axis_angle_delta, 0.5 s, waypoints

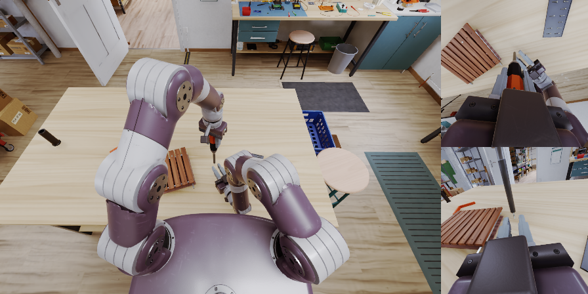R 429 31 881, 86 50 -12, 51 -86 0, 20. L 452 40 1066, -1 0 -100, -43 -90 0, 31. Base. Camera 14 2 1693, 55 1 -83, 2 -100 0

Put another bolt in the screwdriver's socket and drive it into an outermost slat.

right position: 5.1 -9.1 -2.3; rotation: 0.33 0.73 -0.59 32.8; gripper: 1.2
left position: 4.0 7.8 -1.8; rotation: 0.01 -0.01 1.00 18.0; gripper: 0.0
base: 0.0 0.0 0.0
